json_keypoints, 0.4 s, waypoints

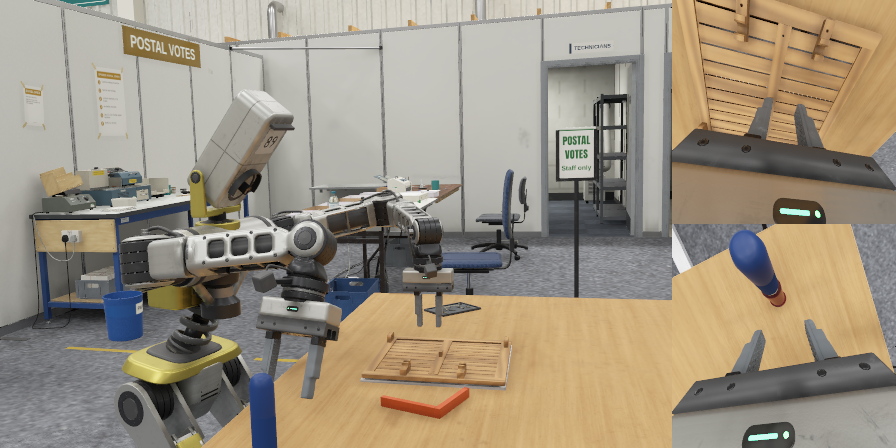R 549 -440 190, 1 -39 -92, -100 -9 3, 56. L 451 241 111, 0 -1 -100, -96 -27 0, 32. Base. Camera 1131 -1208 529, -53 84 -12, 85 53 -4
{"right": {"points": [547.6, -392.7, 300.5, 587.0, -436.4, 189.2, 511.2, -443.6, 191.2]}, "left": {"points": [450.7, 241.7, 230.9, 426.1, 233.9, 110.9, 475.9, 248.1, 110.9]}, "base": [0.0, 0.0, 0.000]}

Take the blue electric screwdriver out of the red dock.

{"right": {"points": [568.3, -401.2, 285.9, 606.6, -485.8, 201.0, 530.5, -486.5, 201.5]}, "left": {"points": [450.8, 241.8, 230.8, 426.1, 233.9, 110.8, 475.9, 248.0, 110.8]}, "base": [0.0, 0.1, 0.000]}
